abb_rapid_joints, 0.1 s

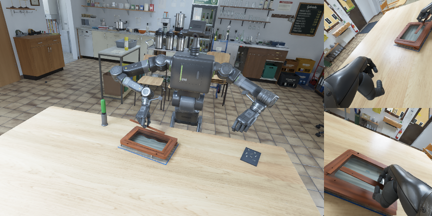R joints 45 69 -77 135 17 -65 98, 367 -215 93, 9 25 -96, 97 -23 3, 4, tips 18 34 106, 18 60 107, 6 45 63, -10 43 56, -22 42 51. L joints 35 64 -20 106 89 -76 -9, 433 308 225, -12 -13 -98, -78 63 1, 13, tips 17 -27 106, 18 -67 107, 7 -44 74, -10 -40 66, -21 -39 59. Torso joints 311. Base. Camera 1392 79 779, -87 -17 -45, -23 97 7
T_ROB_R: MoveAbsJ [45.5,68.6,-77.0,135.3,17.0,-65.1,98.5], vmax, fine, tool0;
T_ROB_R: g_MoveTo 3.8;
T_ROB_R: Set_thumb [17.9,33.5,106.1];
T_ROB_R: Set_index [18.5,59.9,107.3];
T_ROB_R: Set_middle [6.3,44.8,63.0];
T_ROB_R: Set_ring [-9.8,42.9,55.8];
T_ROB_R: Set_little [-21.8,41.6,50.9];
T_ROB_L: MoveAbsJ [34.8,63.7,-19.9,106.2,88.9,-76.4,-9.2], vmax, fine, tool0;
T_ROB_L: g_MoveTo 13.4;
T_ROB_L: Set_thumb [17.0,-27.0,106.0];
T_ROB_L: Set_index [17.8,-66.9,107.3];
T_ROB_L: Set_middle [6.6,-43.8,73.9];
T_ROB_L: Set_ring [-9.7,-40.2,65.9];
T_ROB_L: Set_little [-20.9,-39.0,59.4];
Set_torso [311.4];
Set_base [0.0,0.0,0.0];

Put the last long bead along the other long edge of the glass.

T_ROB_R: MoveAbsJ [45.4,61.4,-79.5,135.5,13.7,-70.0,99.6], vmax, fine, tool0;
T_ROB_R: g_MoveTo 0.0;
T_ROB_R: Set_thumb [18.4,40.8,102.3];
T_ROB_R: Set_index [19.7,53.3,104.0];
T_ROB_R: Set_middle [6.3,44.8,62.9];
T_ROB_R: Set_ring [-9.9,43.1,55.5];
T_ROB_R: Set_little [-21.1,40.8,51.6];
T_ROB_L: MoveAbsJ [34.9,63.8,-19.9,106.2,89.0,-76.5,-9.1], vmax, fine, tool0;
T_ROB_L: Set_thumb [16.9,-26.8,106.0];
T_ROB_L: Set_index [17.7,-67.0,107.3];
T_ROB_L: Set_middle [6.6,-43.4,73.5];
T_ROB_L: Set_ring [-9.8,-40.1,65.3];
T_ROB_L: Set_little [-20.7,-38.9,59.5];
Set_torso [310.5];
Set_base [0.0,-0.1,0.0];
